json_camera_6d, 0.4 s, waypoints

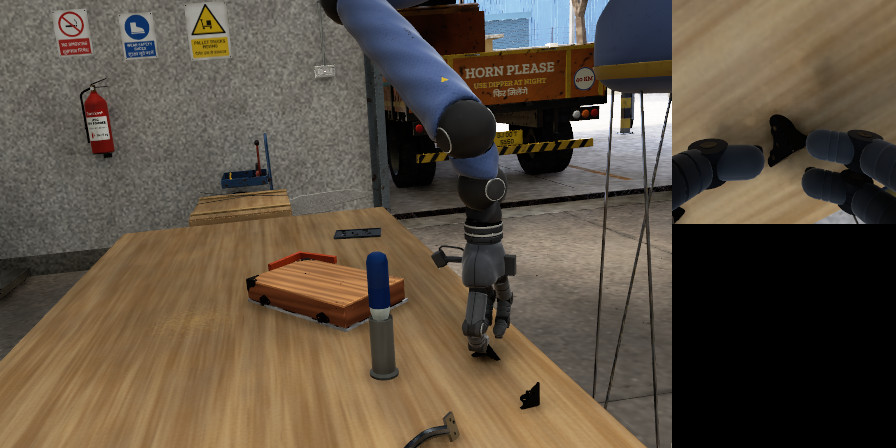R 251 196 980, 8 97 23, 48 -24 84, 27, tips 0 -25 155, 15 24 157, -15 24 158. Base. Camera 1222, -8 -97 -23
{"arm": {"position": [0.251, 0.196, 0.980], "rotation": [-0.872, -0.041, 0.488, 0.483, -0.244, 0.841], "gripper": 0.027, "thumb": [0.000, -0.025, 0.155], "index": [0.015, 0.024, 0.157], "middle": [-0.015, 0.024, 0.158]}, "base": [0.000, 0.000, 0.000]}

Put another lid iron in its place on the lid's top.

{"arm": {"position": [0.254, 0.225, 0.987], "rotation": [-0.872, -0.041, 0.488, 0.482, -0.244, 0.841], "gripper": 0.038, "thumb": [0.000, -0.030, 0.159], "index": [0.015, 0.029, 0.160], "middle": [-0.015, 0.029, 0.160]}, "base": [0.000, 0.000, 0.000]}
